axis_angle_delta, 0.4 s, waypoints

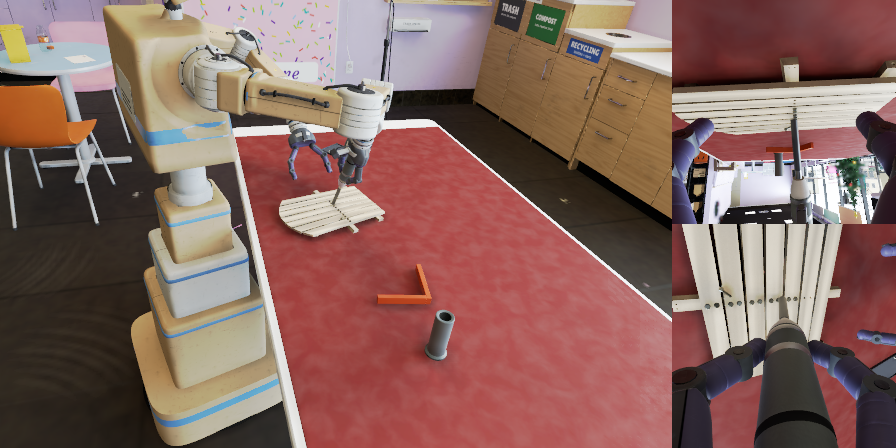R 404 -219 151, 3 43 -90, 0 90 43, 26, tips 0 -19 145, 0 23 146. L 395 -27 74, -3 -71 -70, 100 -5 1, 109, tips 0 63 146, 0 -62 147. Base. Camera -248 -1185 758, 45 70 -56, 86 -51 6

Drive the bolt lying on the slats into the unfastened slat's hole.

right position: 0.0 1.9 1.6; rotation: -1.00 0.01 0.00 8.0; gripper: 1.0; thumb: 0.0 2.5 -1.2; index: 0.0 -3.9 -2.0
left position: 0.0 -0.1 0.0; gripper: 10.9; thumb: 0.0 0.0 0.0; index: 0.0 0.0 0.0
base: 0.0 0.0 0.0
